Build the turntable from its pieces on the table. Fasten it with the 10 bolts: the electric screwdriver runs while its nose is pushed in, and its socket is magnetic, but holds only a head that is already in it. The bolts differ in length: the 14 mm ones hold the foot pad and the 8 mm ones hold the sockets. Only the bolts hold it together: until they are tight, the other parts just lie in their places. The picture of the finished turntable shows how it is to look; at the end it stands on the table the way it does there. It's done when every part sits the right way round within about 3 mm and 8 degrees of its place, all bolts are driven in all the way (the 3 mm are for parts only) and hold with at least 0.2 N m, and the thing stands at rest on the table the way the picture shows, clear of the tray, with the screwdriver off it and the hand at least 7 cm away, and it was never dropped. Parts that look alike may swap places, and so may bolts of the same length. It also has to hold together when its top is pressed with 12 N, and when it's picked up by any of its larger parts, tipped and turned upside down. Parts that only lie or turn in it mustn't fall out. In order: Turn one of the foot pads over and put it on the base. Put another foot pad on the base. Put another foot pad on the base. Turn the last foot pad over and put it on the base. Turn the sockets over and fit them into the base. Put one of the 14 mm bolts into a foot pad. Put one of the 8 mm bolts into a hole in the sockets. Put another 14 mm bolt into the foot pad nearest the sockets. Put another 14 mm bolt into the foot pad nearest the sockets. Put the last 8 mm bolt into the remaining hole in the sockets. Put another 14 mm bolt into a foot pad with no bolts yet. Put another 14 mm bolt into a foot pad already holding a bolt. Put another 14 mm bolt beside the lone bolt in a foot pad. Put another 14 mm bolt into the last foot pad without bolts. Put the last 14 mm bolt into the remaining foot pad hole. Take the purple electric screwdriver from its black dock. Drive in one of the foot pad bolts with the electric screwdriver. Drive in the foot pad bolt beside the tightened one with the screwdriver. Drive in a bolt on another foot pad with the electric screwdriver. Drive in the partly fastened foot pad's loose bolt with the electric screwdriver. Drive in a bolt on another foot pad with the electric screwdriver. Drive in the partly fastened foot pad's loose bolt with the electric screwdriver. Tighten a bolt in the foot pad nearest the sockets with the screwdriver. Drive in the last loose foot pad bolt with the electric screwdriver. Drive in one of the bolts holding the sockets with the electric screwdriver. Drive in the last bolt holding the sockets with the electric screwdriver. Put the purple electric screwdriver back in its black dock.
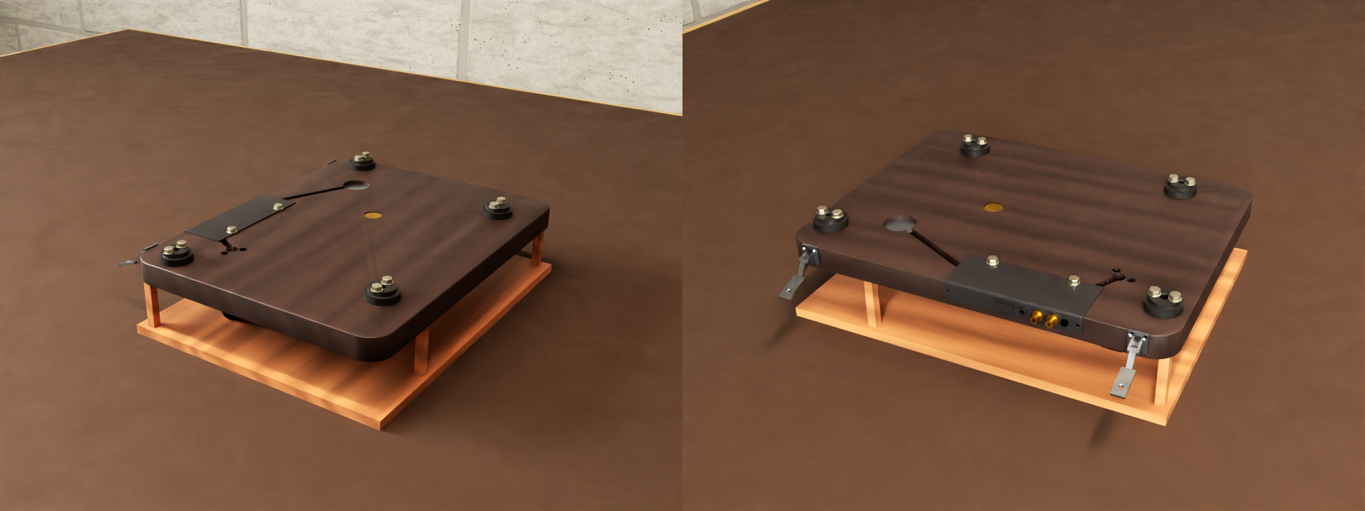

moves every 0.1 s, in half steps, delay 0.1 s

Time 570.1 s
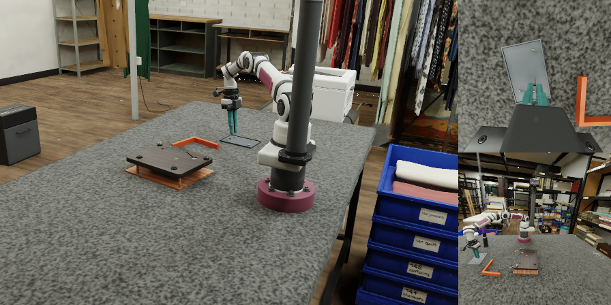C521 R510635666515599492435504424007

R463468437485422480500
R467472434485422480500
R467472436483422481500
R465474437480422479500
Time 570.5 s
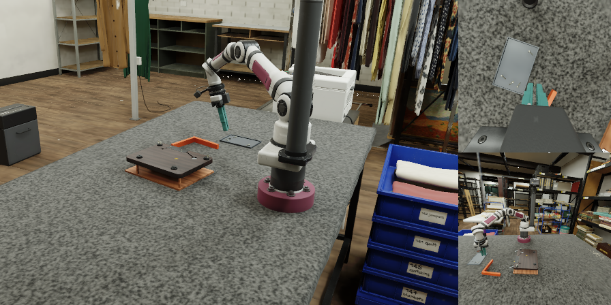C521 R502628653531595496486501401007

R463476437480422477500
R465478435480422477500
R467480436480424475500
R470482438477424473500
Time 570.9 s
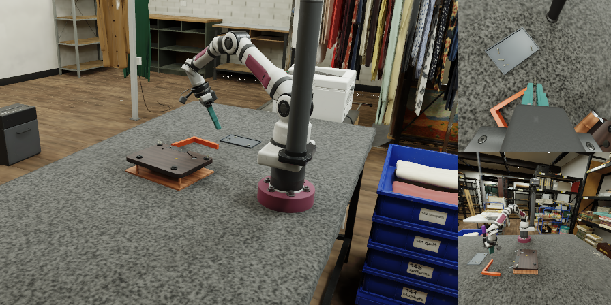C521 R495623640546589506540486409007

R470484440477426473500
R470486440477426471500
R472486440479428469500
R476486437478428467500
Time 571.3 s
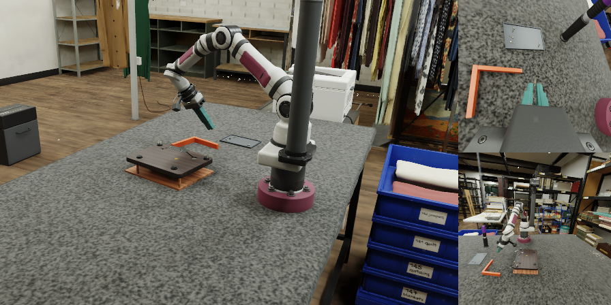C521 R488620628555580522575463446007

R476488439478430467500
R476490441478430465500
R477492443478432463500
R479492445479432461500
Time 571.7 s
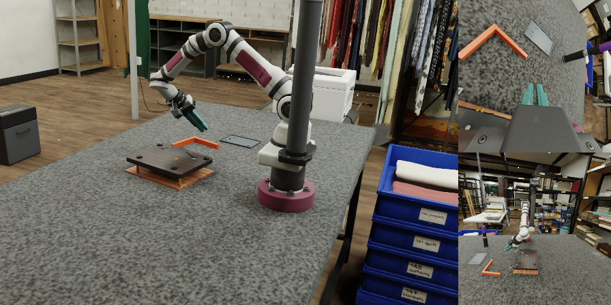C521 R483617616558571540579439494007

R479492445481432458500
R479492443483434456500
R479494443484436454500
R479496443486436454500
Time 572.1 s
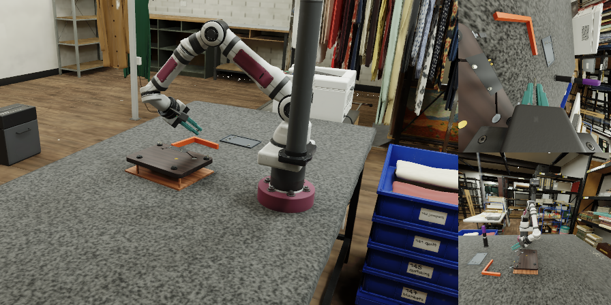C521 R478616604553560560548420537007

R479498447486436454500
R481500446488438451500
R483500446492438449500
R483502446494440448500
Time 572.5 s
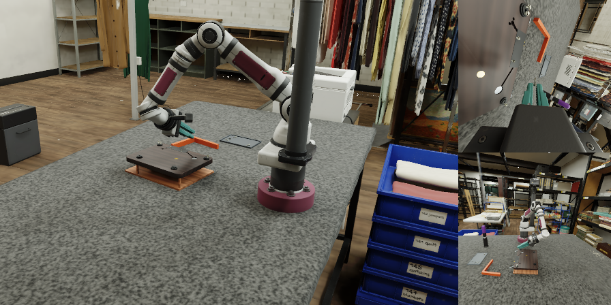C521 R474615592540549578496416555007

R483500446497440446500
R485500446499440445500
R487502447501442445500
R485504448505444442500
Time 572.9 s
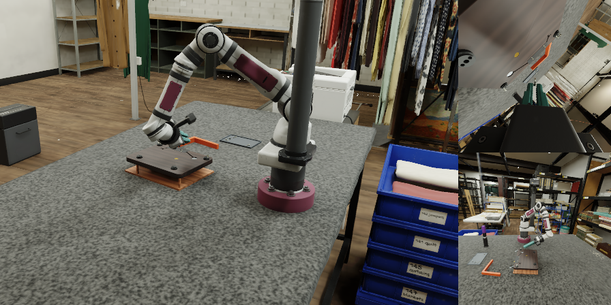C521 R470615580519538590443430542007

R485506448507444442500
R483508446509444444500
R485510448513446443500
R485512448515448445500
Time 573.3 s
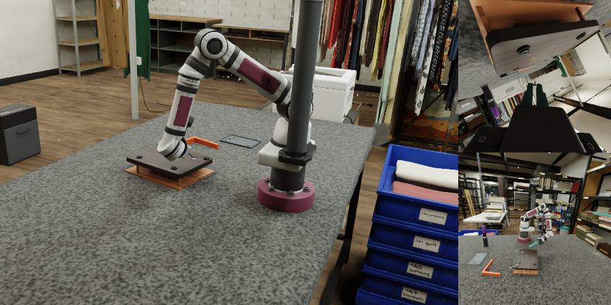C521 R467617569494529595409460507007

R488518453514456451500
R490524463512466464500
R494528477510476476500
R496526486506486485500
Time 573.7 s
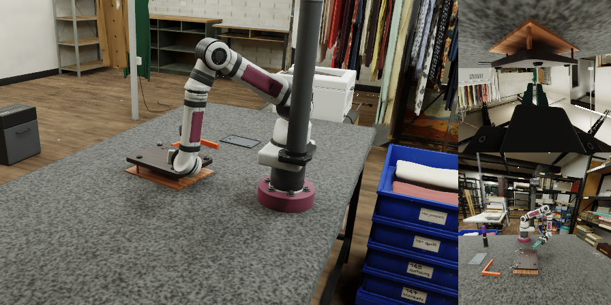C521 R465621560475524594403492476007

R497520494
R500512498
R500506500
hold
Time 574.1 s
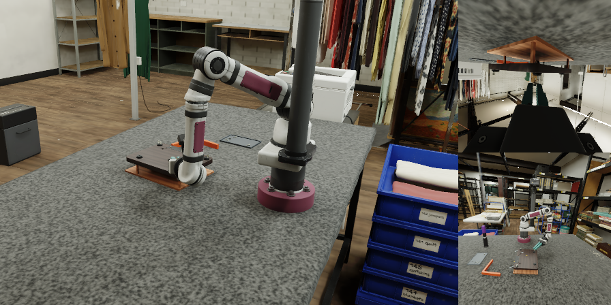C521 R464624559472524593404497472007

hold
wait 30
R500502502
R500504502
hold
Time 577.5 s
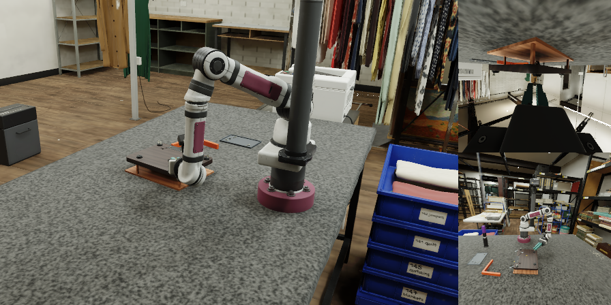C521 R464625559472524593404496472007

R498504500
R500506500
R500506500
R500508500
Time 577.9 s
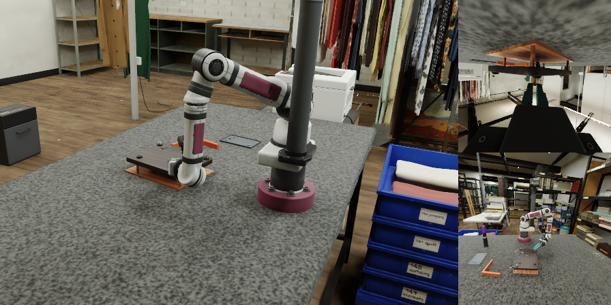C521 R464626559472524593404496472007

R500508500
R500506500
R500504500500500500505
hold
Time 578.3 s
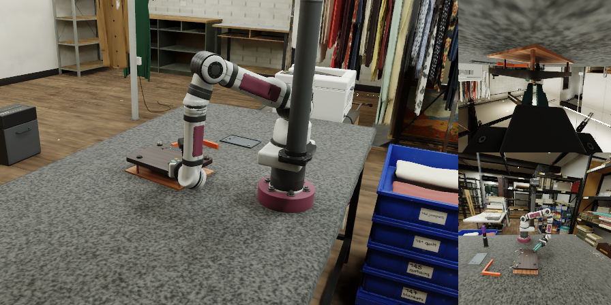C521 R464627559472524593404496472007

hold
hold
hold
hold
